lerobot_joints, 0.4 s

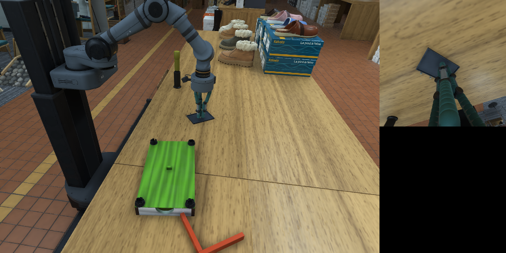R joints 23 -26 50 89 -12 47 -30, 624 -38 28, 0 0 -100, 35 -94 0, 9. Torso joints 704. Base. Camera 695 -981 610, -11 82 -57, 99 14 2
{"j1.pos": 22.8, "j2.pos": -26.0, "j3.pos": 50.3, "j4.pos": 89.3, "j5.pos": -12.5, "j6.pos": 47.2, "j7.pos": -29.8, "grip.pos": 7, "t1.pos": 703.6, "forward.pos": 0.0, "left.pos": 0.0, "turn_left.pos": 0.0}

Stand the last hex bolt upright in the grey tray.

{"j1.pos": 21.5, "j2.pos": -23.8, "j3.pos": 49.9, "j4.pos": 88.9, "j5.pos": -12.6, "j6.pos": 48.1, "j7.pos": -16.9, "grip.pos": 6, "t1.pos": 703.6, "forward.pos": 0.0, "left.pos": 0.0, "turn_left.pos": 0.0}
